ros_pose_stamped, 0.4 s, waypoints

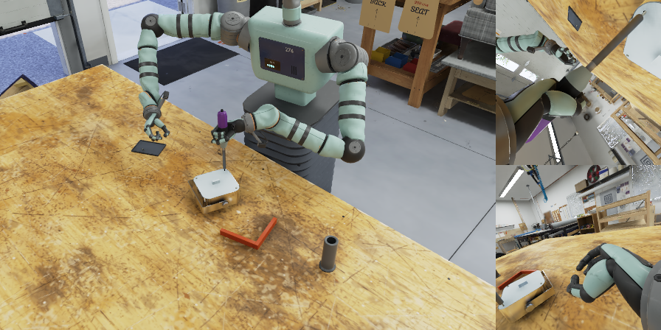R 513 -224 139, 8 89 -45, 99 -1 14, 4, tips 15 27 90, 15 52 92, 6 36 62. L 511 -6 215, 100 -5 -8, 5 100 7, 0, tips 30 -55 86, 16 -30 60, 4 -29 59. Base. Camera 1424 748 1026, -65 -45 -61, -56 83 0
right_pose: {position: {x: 0.5132, y: -0.2239, z: 0.1393}, orientation: {x: -0.579, y: -0.625, z: -0.414, w: 0.321}}
right_gripper: {position: 0.0041}
right_thumb: {thumb_x: 0.0147, thumb_y: 0.0274, thumb_z: 0.0900}
right_index: {index_x: 0.0151, index_y: 0.0518, index_z: 0.0915}
right_middle: {middle_x: 0.0056, middle_y: 0.0364, middle_z: 0.0624}
left_pose: {position: {x: 0.5111, y: -0.0064, z: 0.2149}, orientation: {x: 0.044, y: 0.734, z: 0.009, w: 0.678}}
left_gripper: {position: 0.0000}
left_thumb: {thumb_x: 0.0300, thumb_y: -0.0550, thumb_z: 0.0855}
left_index: {index_x: 0.0162, index_y: -0.0296, index_z: 0.0596}
left_middle: {middle_x: 0.0044, middle_y: -0.0285, middle_z: 0.0591}
base: {forward: 0.0000, left: 0.0000, turn_left: 0.000}

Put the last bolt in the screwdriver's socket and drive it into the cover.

right_pose: {position: {x: 0.5137, y: -0.2239, z: 0.1389}, orientation: {x: -0.579, y: -0.625, z: -0.414, w: 0.322}}
right_gripper: {position: 0.0038}
right_index: {index_x: 0.0150, index_y: 0.0514, index_z: 0.0915}
right_middle: {middle_x: 0.0056, middle_y: 0.0364, middle_z: 0.0625}
left_pose: {position: {x: 0.5112, y: -0.0059, z: 0.2130}, orientation: {x: 0.045, y: 0.734, z: 0.010, w: 0.678}}
left_thumb: {thumb_x: 0.0280, thumb_y: -0.0630, thumb_z: 0.0802}
left_index: {index_x: 0.0184, index_y: -0.0388, index_z: 0.0431}
left_middle: {middle_x: 0.0047, middle_y: -0.0384, middle_z: 0.0490}
base: {forward: 0.0000, left: 0.0001, turn_left: 0.000}
